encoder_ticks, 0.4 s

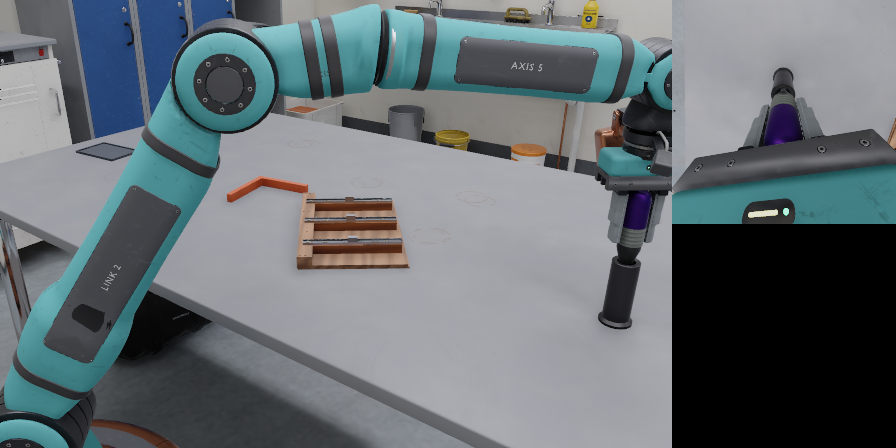R joints 27 27 69 1 84 -85, 834 -394 145, 1 1 -100, -84 54 0, 35. Base. Camera 40 -858 526, 49 77 -41, 84 -54 -1
2358,2360,2830,2058,2999,1083,35,0,0,2048

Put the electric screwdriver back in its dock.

2358,2359,2842,2055,2985,1084,62,0,0,2048
